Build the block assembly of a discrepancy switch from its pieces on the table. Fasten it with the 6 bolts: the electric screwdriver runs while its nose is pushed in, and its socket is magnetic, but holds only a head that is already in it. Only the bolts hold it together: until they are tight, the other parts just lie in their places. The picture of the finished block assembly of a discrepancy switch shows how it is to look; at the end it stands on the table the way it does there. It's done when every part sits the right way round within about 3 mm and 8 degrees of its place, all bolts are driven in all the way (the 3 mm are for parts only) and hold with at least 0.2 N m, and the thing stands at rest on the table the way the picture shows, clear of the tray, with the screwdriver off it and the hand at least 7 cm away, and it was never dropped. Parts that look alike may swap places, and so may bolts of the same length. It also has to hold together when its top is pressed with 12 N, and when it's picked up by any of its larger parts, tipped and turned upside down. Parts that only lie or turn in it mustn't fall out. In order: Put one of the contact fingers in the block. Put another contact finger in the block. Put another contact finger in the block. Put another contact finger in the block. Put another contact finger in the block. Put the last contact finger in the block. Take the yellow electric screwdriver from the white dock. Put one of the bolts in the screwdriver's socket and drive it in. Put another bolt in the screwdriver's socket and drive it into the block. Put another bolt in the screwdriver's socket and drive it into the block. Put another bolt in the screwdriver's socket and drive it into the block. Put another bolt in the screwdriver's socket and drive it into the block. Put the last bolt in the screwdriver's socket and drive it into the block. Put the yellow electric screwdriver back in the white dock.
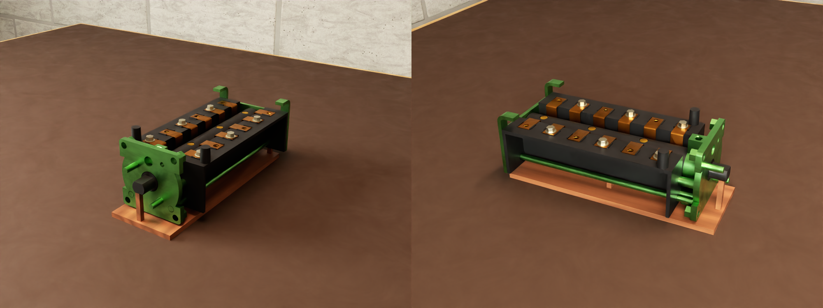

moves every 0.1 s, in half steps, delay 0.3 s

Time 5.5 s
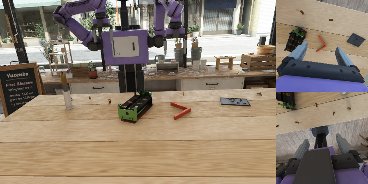C520 R446527554502600502400502505094e373484595 L551546519500600499600500496094e539466598

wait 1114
L506500488500506500500
L515502469500514500460
L530512442500530500460
L545524418500546500460
L553542420500562500465
L553558440500570500500
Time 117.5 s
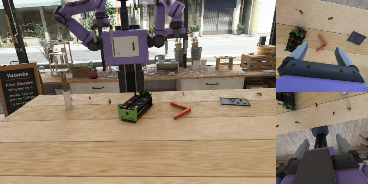C520 R446527555502600502400502505094e373484595 L552546516500600499600500491077e540466596

L546576475498574501500
L539588506497574500500
L528598536497572500500
L521602556499566498500
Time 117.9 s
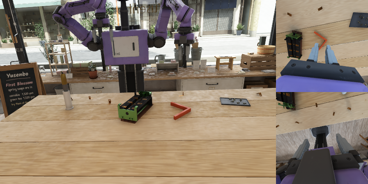C520 R446527554502600502400502505094e373484595 L561554503499600500590501456026e550473583

L511600571500558500500
L507596579500550500500
L505594585500544500500
L503592586499540498500
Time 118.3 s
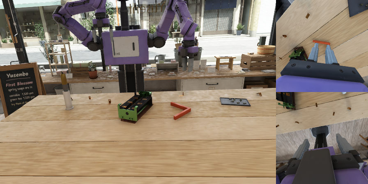C520 R446527554502600502400502505094e373484595 L566569507499600500566501425026e560477582

L500590589500536500500
L499588587500532500500
L496580580500526500500
L495570568500520500500
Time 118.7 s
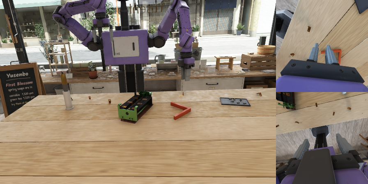C520 R446527554502600502400502505094e373484595 L567588523499600500539500408026e566477586

L496556552500514500500
L496546540500510500500
L499536526500506500500
L499528516500504500500
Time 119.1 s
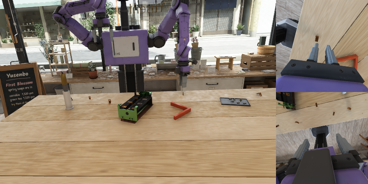C520 R446527554502600502400502505094e373484595 L566602537498600500524500403026e569479587

L500516507
hold
hold
hold
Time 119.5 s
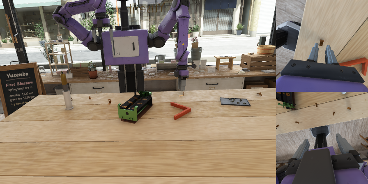C520 R446527554502600502400502505094e373484595 L566609541498600500520500402026e569481584

L500500500
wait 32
L500504500
L501508502
L501512502
L501512502
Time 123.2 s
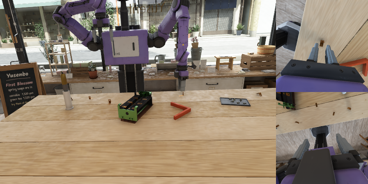C520 R446527554502600502400502505094e373484595 L566609541498600500520500402026e569481583

L500514500
L500512500
L500512500
L500512500
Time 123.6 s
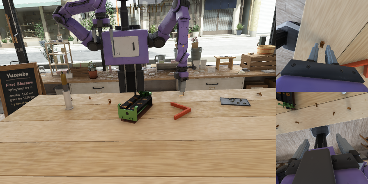C520 R446527554502600502400502505094e373484595 L566611542498600500521500402026e569482582

L500510500
L500508500
L500506500
hold
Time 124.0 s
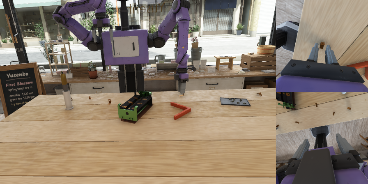C520 R446527554502600502400502505094e373484595 L566614542498600500520500402026e569483580

hold
hold
L500500500500500500497
hold
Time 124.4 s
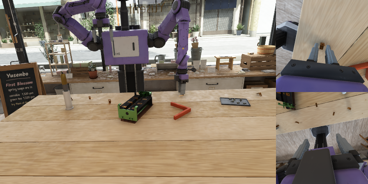C520 R446527554502600502400502505094e373484595 L566615541498600500520500402026e569484579

L500500500500500500497
hold
L498500501500500500497
hold
L500498500500500500497
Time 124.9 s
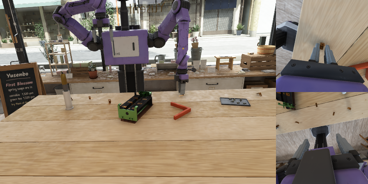C520 R446527554502600502400502505094e373484595 L566615541498600500520500402020e569484579

hold
L500500500500500500497
hold
hold
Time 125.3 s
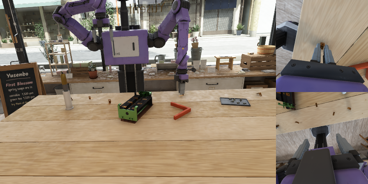C520 R446527554502600502400502505094e373484595 L566615542498600500520500402014e569484579

hold
L500500500
hold
hold
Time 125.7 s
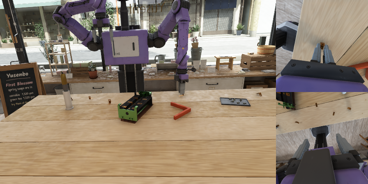C520 R446527554502600502400502505094e373484595 L566615542499600500520500402014e569484579

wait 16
R506504495500504497500 L497484500500496500500
R513510488500508493460 L495466496500490503500
R528520477501514484460 L485448486497474510500
R538528468501520477460 L475442476496454518500
R551536458502524472465 L468444469496440525500
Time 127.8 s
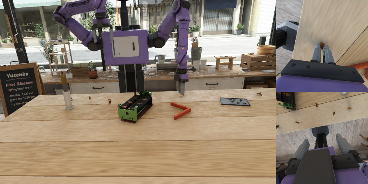C520 R446527554502600502400502506094e373484595 L566613541498600500522500402014e569484579

R558540451502528469500 L465452466499434530500
R561542448503530466500 L465460466501432532500
R563542447504530465500 L465466466503432532500
R561542448506530464500 L465468466506434533500
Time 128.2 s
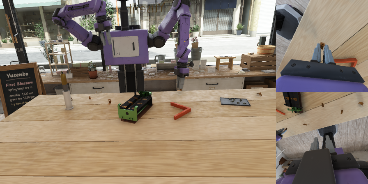C520 R453532548516599502403515518026e373487590 L562603538488599496547502412014e572480587

R561540448509530464500 L464470467509434533500
R561540448509530464500 L464472467513436535500
R564540449512528465500 L464472467514436537500
R563540450512526465500 L465474468517438537500
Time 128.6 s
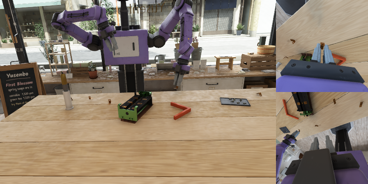C520 R464540539536593501413533536026e373494582 L556597532472595490577516439014e576480591

R563540450514526465500 L467474467518438536500
R560540450514526465500 L467474467522440538500
R560540450517524466500 L465474466524442540500
R560538450517524466500 L465476466526444540500
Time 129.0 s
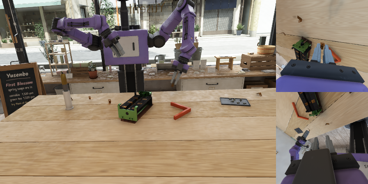C520 R474548530554584500428546553026e374502575 L549592526457589484589538475014e579483592

R564536452517522466500 L465478468529446541500
R564536452517522466500 L467478467532448541500
R561538451518520467500 L465476468533448543500
R559538452520518466500e531566468 L467476467535450542500
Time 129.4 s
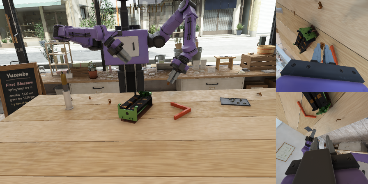C520 R485555522570572499447552567026e377511568 L543588520444580479579559514014e582485592

R561540454521516468500 L467478467536452543500
R562538456519516469500 L467478467539456544500
R560536457519514472500 L468480469540458545500
R554532461517512476500 L468478469543460546500
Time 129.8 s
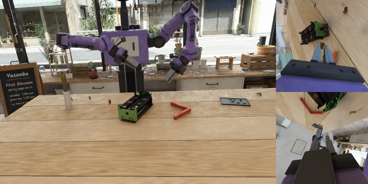C520 R496562514582557498466551579026e382522562 L536584515432569475552570549014e585489589

R547528469515508479500 L468478469543462546500
R538520478510508483500 L472480471539468541500
R533516484506506488500 L475484476536474536500
R527512490504504492500 L482486481528480529500
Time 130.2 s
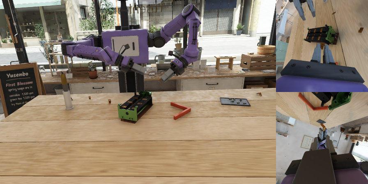C520 R506569507590543498480546587026e390535558 L530580509422555471517563576014e587494586

R523510491504502495500 L486490488521486522500
R518508494 L491494491514490517500
R514506495500502497500 L493494493511494512500
R509504499 L495496496507496507500
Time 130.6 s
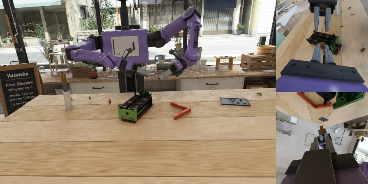C520 R512572504593537497486543589026e396542556 L526577505416544469492546588014e588498583

hold
L498500501
hold
hold
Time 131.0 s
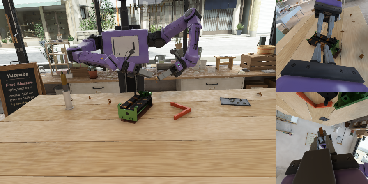C520 R515573503593536496487542590026e398544556 L525576503414540469485540591014e589500582

L500500500
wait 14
R500500500
R504502499502498499500
R509504499
R512506499
R514506499
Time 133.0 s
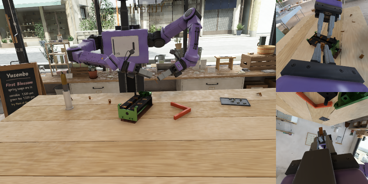C520 R515573503593536496487542590026e398544556 L525576503414540468485540591014e589500582

R513506498
R512506499499498498500
R512504499
R512504499
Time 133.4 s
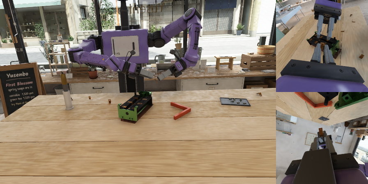C520 R517574503593535497487542590026e401545555 L525576503414540468485540591014e589500582

R512502499
R507504500
R506502501
hold
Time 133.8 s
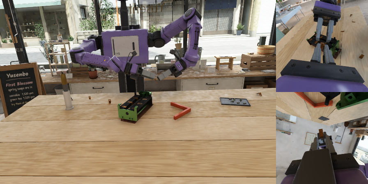C520 R519575503594535498486542590026e403546555 L525576503414540468485540591014e589500582

R503500500
hold
R500500500500500500497
hold
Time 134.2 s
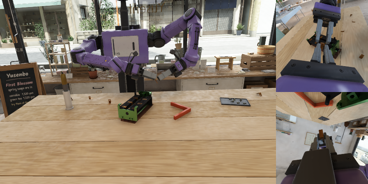C520 R520575503594535498486542590026e404546555 L525576503414540468485540591014e589500582

R498500501500500500497
hold
R500500500500500500497
hold
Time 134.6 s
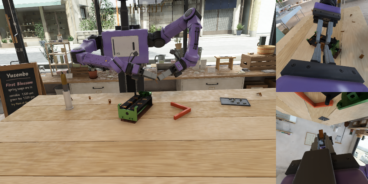C520 R520575503594535498486542590023e404546555 L525576503414540468485540591014e589500582

R500498500500500500497
hold
R500498500500500500497
R500500500
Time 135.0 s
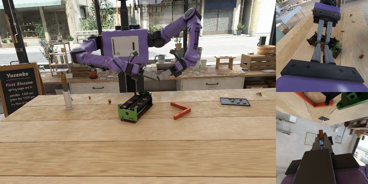C520 R520575503594535498486542590017e404546555 L525576503414540468485540591014e589500582

hold
hold
hold
hold
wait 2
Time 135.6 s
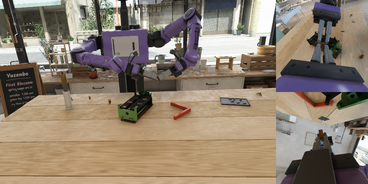C520 R520575503594535498486542590014e404546555 L525576503414540468485540591014e589500582

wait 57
L500500500500500500513
hold
hold
hold
hold
R487496499501502502500
R467492495504504502500
R442492475513514511500
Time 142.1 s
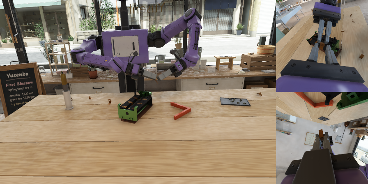C520 R520575503594535498486542590014e404546555 L525576503414540468485540591027e589500582

R425498448525526521500e473436500 L498498501
R421506424538540532500 Le498500501
R425516413543550536500
R433530413542556534500e529428496
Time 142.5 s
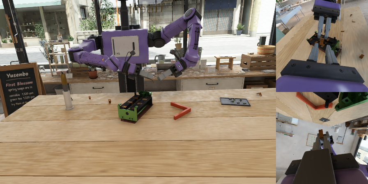C520 R514574501592538495489538592014e401545555 L525576503414540468485540591027e589500582

R439532411539560534500
R442544416533558528500
R451552429526552526500
R463558448517538517500
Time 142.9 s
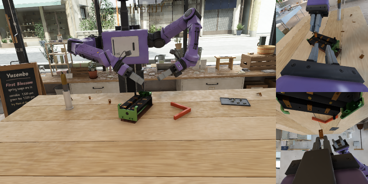C520 R501577486579559482513513598014e401531555 L525576503414540468485540591027e588500582

R477554468511524512500
R488546484505514506500
R498534494
R500522497
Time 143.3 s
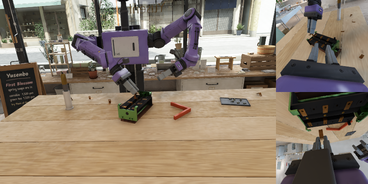C520 R493586475563573472540502592014e410526554 L525576503414541468485540591027e588500582

R500510500
hold
hold
hold
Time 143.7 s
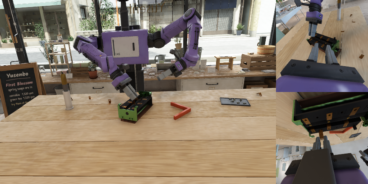C520 R492592474560574470544501590014e413529554 L525576503414540468485540591027e588500582

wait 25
R500500500
R500504500
R500508500
R503512500
R503514500
R503514500
